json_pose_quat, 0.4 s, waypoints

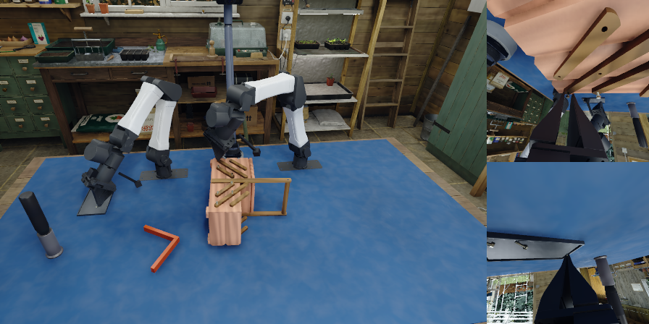R 254 -506 31, 38 -56 -74, 83 56 1, 1. L 221 -73 173, -30 -47 -83, 85 -53 -1, 13. Camera 1113 -134 744, -82 14 -55, 15 99 2
{"right": {"position": [0.254, -0.506, 0.031], "rotation": [0.322, 0.439, 0.822, -0.166], "gripper": 0.001}, "left": {"position": [0.221, -0.073, 0.173], "rotation": [0.137, 0.835, 0.466, -0.257], "gripper": 0.013}}

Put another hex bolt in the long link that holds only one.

{"right": {"position": [0.292, -0.487, 0.077], "rotation": [0.379, 0.379, 0.834, -0.129], "gripper": 0.000}, "left": {"position": [0.223, -0.076, 0.183], "rotation": [0.148, 0.836, 0.463, -0.257]}}
